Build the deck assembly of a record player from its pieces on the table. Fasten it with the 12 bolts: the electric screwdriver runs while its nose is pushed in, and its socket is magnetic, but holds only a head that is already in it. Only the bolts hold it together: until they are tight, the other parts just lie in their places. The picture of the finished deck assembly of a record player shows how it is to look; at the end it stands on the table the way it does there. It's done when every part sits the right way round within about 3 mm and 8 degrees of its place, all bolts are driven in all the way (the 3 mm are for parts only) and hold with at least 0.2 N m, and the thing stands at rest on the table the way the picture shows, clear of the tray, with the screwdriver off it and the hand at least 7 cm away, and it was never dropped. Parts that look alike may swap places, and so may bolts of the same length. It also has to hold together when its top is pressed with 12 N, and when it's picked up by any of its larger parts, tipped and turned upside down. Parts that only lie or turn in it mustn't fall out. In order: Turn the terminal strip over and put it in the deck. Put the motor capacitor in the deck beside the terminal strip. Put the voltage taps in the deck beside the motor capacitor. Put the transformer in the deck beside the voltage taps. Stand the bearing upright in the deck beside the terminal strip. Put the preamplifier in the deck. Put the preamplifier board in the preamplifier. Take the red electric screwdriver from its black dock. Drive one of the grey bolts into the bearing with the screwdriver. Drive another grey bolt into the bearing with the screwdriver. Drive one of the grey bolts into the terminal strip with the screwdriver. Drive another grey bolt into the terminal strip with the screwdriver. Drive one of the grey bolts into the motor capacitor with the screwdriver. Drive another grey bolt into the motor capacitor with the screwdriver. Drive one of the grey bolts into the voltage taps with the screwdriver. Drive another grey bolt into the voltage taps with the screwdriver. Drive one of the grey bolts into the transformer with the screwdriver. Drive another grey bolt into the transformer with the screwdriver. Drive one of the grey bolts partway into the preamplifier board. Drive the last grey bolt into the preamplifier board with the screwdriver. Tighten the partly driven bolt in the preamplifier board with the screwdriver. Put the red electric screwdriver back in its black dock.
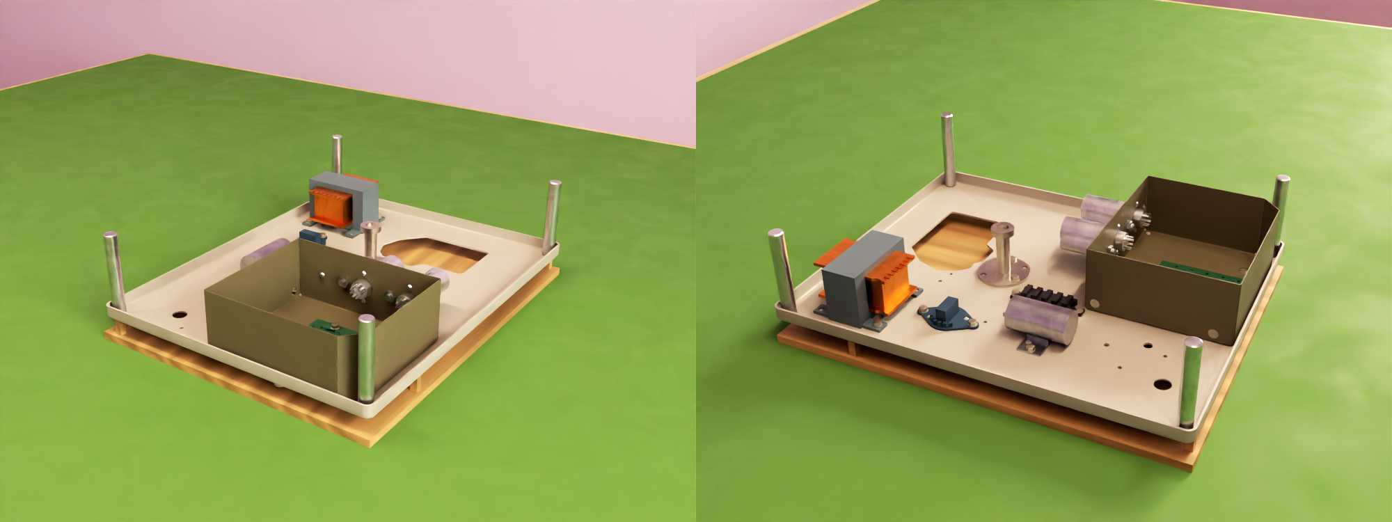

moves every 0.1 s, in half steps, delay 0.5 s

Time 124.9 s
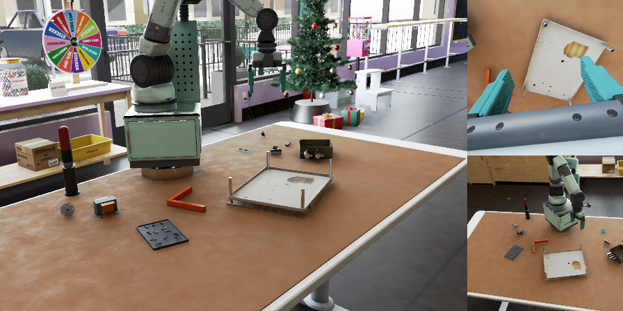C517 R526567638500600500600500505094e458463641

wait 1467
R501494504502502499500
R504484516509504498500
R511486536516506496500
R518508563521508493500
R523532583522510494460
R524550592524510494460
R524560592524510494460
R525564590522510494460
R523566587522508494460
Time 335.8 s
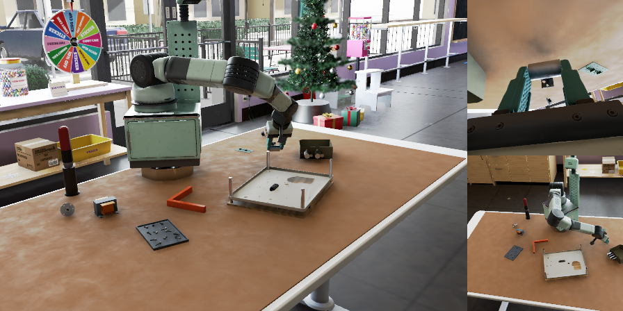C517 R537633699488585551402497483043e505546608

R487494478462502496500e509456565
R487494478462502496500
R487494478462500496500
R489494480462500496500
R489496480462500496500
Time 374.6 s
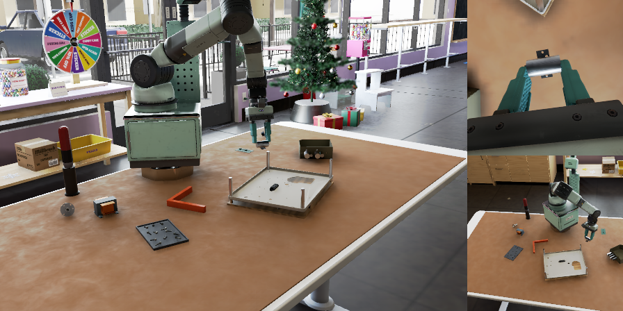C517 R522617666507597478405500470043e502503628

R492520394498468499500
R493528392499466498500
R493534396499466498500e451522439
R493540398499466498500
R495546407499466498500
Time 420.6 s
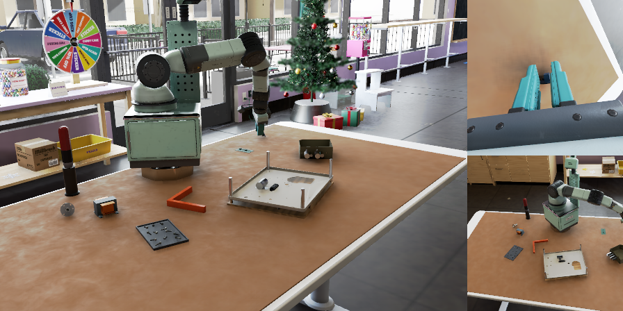C517 R526638777499589546479455587019e513535687

R500500500500500500497
hold
hold
R500498500500500500497
hold
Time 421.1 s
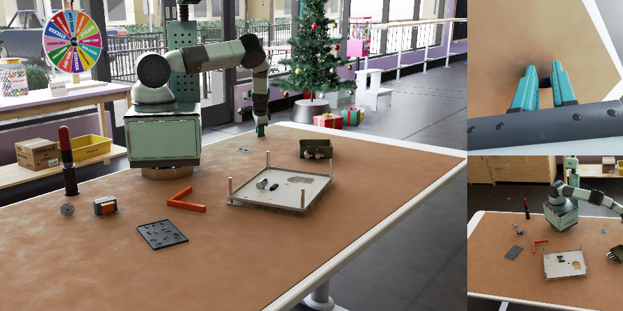C517 R526640778499589546480455587022e513537689

R500500500500500500497
hold
R500500500500500500497
hold
R500500500500500500497
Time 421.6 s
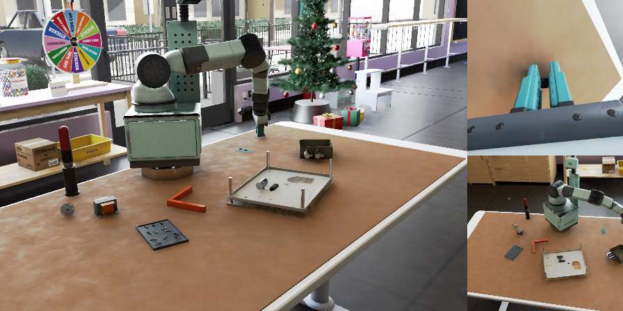C517 R526640778499589546480455587016e513537689

hold
hold
hold
hold
hold
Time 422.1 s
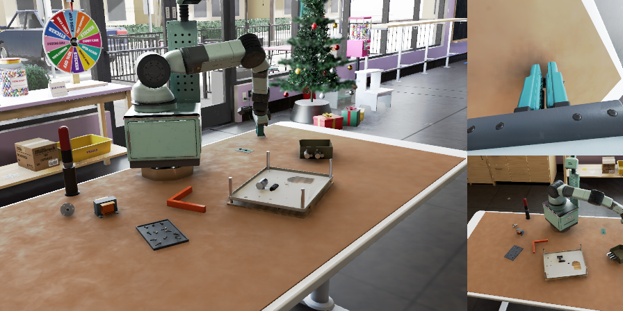C517 R526640778499589546480455587007e513537689

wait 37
R500498500
R500480500
R499462498
R497456487501502511500e511490461
R493460471500506523500
R491468443500508531500
R483472427501508535500
R483480412500510537500
R482484408499510539500e513534394
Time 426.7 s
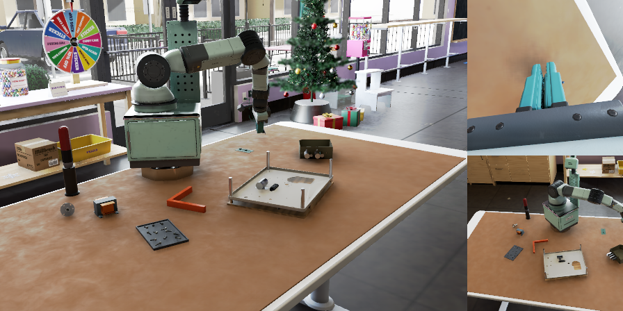C517 R526635778499589546480455587007e513534688

R483488404497510541500
R482492400497508541500
R483494398495508540500
R483494398496508538500e490534410
R483496396493508540500
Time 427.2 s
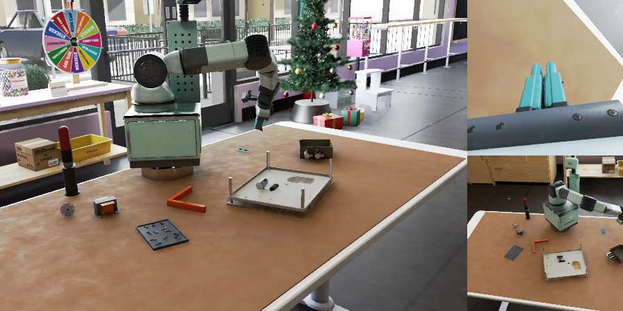C517 R523628761478585547500452588007e518536667

R485500396493506540500
R487504399491506539500
R488506399491506539500e481532441
R487508399491504539500
R490508402490504537500
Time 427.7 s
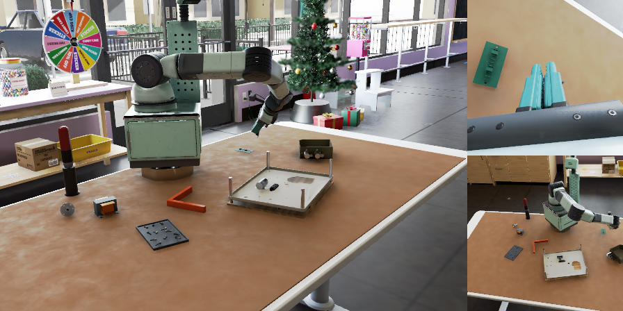C517 R518625735454575548523459588007e518544642

R492512402489504539500
R495514407489502539500e487538473
R498522418488500536500
R504526433488500534500
R512530458492500523500
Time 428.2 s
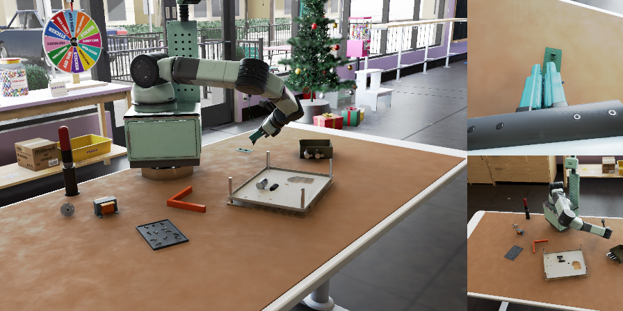C517 R514626708433558546540476589007e513552624

R516530480495500511500
R515522490496500499500
R514514494494500490500
R512508495489500480500
R509506496485500473500
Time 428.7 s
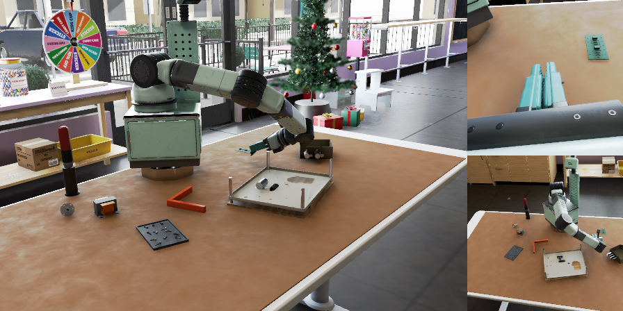C517 R514631687418538543546498589007e510561619

R507508496482500466500e499444481
R509508496483498464500
R507508496483500464500
R507508496483500464500
R507508496481500464500
